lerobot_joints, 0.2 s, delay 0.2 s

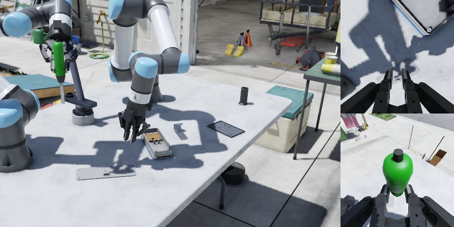R joints 32 -43 126 98 141 70, 284 -340 402, 56 -57 -60, -71 -70 1, 31. L joints 43 32 83 110 78 -43, 420 -160 117, -20 -10 -97, 97 7 -21, 20. Camera 1243 -1134 758, -51 76 -40, 83 56 2
{"right_j1.pos": 32.4, "right_j2.pos": -43.4, "right_j3.pos": 126.3, "right_j4.pos": 98.0, "right_j5.pos": 141.0, "right_j6.pos": 70.2, "right_grip.pos": 37, "left_j1.pos": 42.5, "left_j2.pos": 31.5, "left_j3.pos": 83.5, "left_j4.pos": 110.1, "left_j5.pos": 77.9, "left_j6.pos": -43.4, "left_grip.pos": 23}

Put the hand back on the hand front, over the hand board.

{"right_j1.pos": 32.5, "right_j2.pos": -43.4, "right_j3.pos": 126.3, "right_j4.pos": 97.9, "right_j5.pos": 141.0, "right_j6.pos": 70.1, "right_grip.pos": 25, "left_j1.pos": 46.8, "left_j2.pos": 36.0, "left_j3.pos": 77.1, "left_j4.pos": 109.9, "left_j5.pos": 82.1, "left_j6.pos": -55.5, "left_grip.pos": 23}
